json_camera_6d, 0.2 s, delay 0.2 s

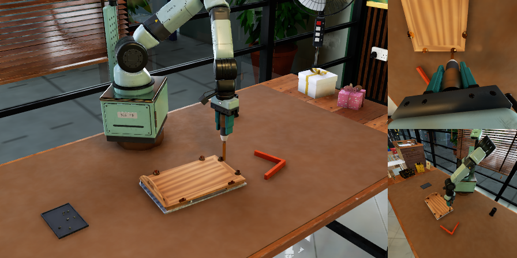R 110 -3 1607, 2 89 45, -65 -33 68, 37. Camera 875, -2 -89 -45
{"arm": {"position": [0.110, -0.003, 1.607], "rotation": [-0.758, 0.305, -0.577, -0.652, -0.330, 0.682], "gripper": 0.037}}

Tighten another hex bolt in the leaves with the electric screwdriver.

{"arm": {"position": [0.110, -0.003, 1.605], "rotation": [-0.758, 0.305, -0.576, -0.652, -0.330, 0.683], "gripper": 0.000}}
